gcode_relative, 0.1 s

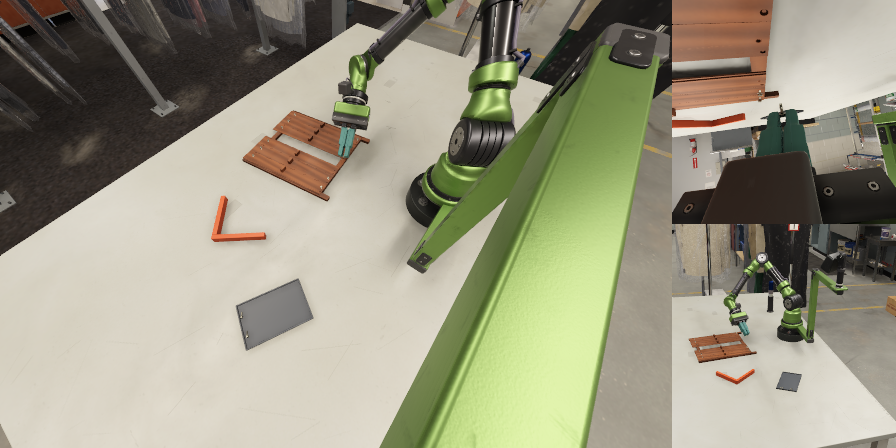R 284 52 71, -29 74 -60, -93 -37 0, 6. Camera 19 448 528, 28 -38 -88, -80 -59 0

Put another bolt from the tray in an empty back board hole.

G91 G1 X-0.5 Y-17.9 Z-1.2 A3.2 B0.8 C-2.5 S0.0
